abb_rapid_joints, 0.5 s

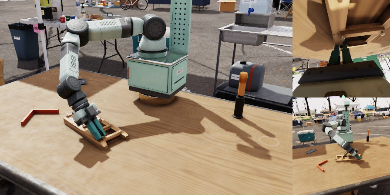R joints 46 88 60 88 -39 40 -75, 520 34 43, 2 65 -76, -100 9 5, 13. Camera 1232 675 616, -78 -47 -40, -52 86 0
MoveAbsJ [45.6,88.0,59.7,88.0,-38.6,40.0,-75.5], vmax, fine, tool0;
g_MoveTo 13.0;

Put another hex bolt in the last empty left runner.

MoveAbsJ [47.2,84.7,59.8,91.8,-38.4,38.3,-73.6], vmax, fine, tool0;
